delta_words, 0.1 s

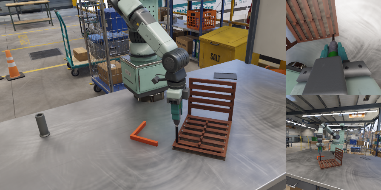R 106 496 821, 3 100 3, -39 4 -92, 29. Camera 656, -3 44 90, 100 6 0

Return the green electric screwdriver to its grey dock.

R left 7 down 3 near 17 tipaway 6 tipright 2 close 29
